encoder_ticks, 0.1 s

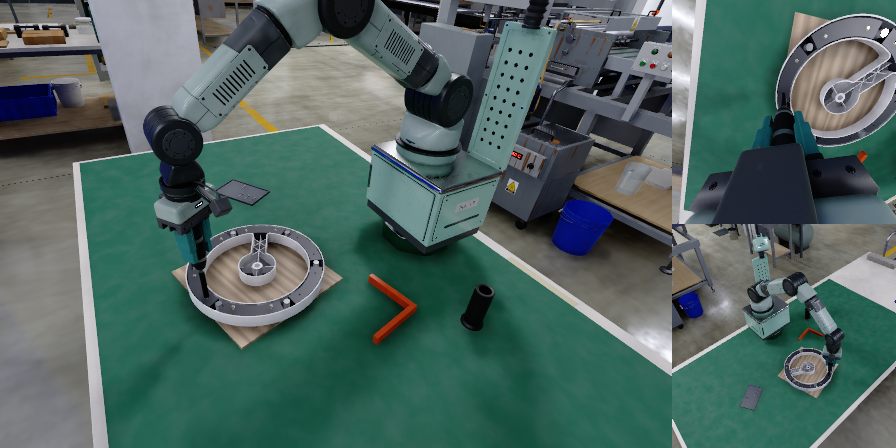R joints -6 53 -4 77 4 50 55, 585 7 167, 0 0 -100, -81 -59 0, 29. Camera 659 572 616, -45 -68 -58, -85 52 6
1981,2652,2004,2924,2096,2620,2675,29

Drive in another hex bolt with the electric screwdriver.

1981,2654,2004,2927,2097,2615,2675,0
